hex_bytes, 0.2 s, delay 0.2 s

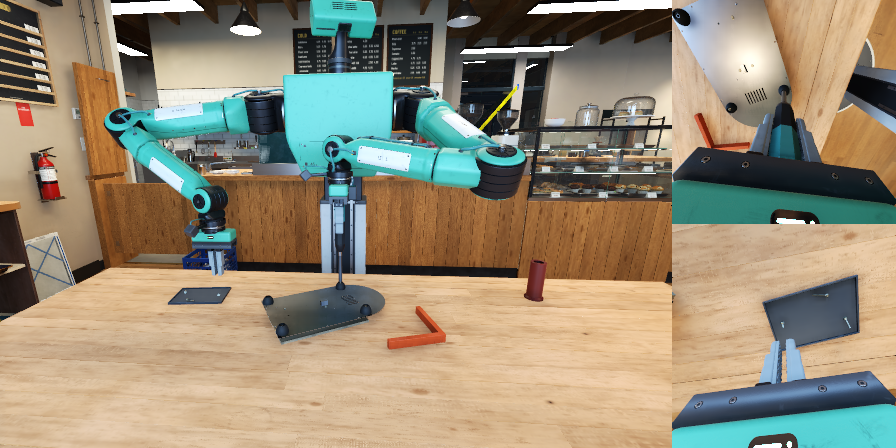R -344 354 872, 0 100 0, -100 0 7, 7. L 9 224 856, 0 100 0, 8 0 100, 28. Base. Camera 431, 0 24 97, 100 1 0

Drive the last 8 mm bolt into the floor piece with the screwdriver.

800800800800800800EBE8067F47FB800800800FFF800800800
